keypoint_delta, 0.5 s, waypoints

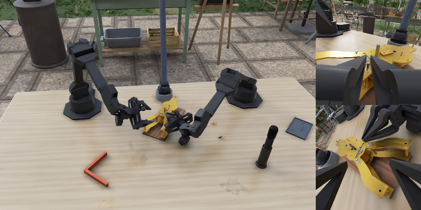R -35 804 981, 71 55 45, 21 44 -87, 66. L 51 825 1012, -55 20 81, 82 -2 57, 6. Camera 918, 0 60 80, 100 0 0

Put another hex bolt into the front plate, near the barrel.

R499500501501499500501500500 L499507500496501497506501504
